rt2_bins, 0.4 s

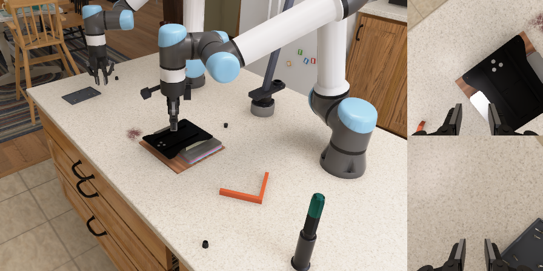R 480 -501 112, 8 12 -99, 78 -63 -1, 24. L 499 48 176, 1 -2 -100, -58 -82 1, 34. Camera 1036 817 761, -54 -62 -57, -76 65 1

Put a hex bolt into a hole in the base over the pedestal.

0 138 55 115 114 139 87 224 150 151 144 130 129 70 211
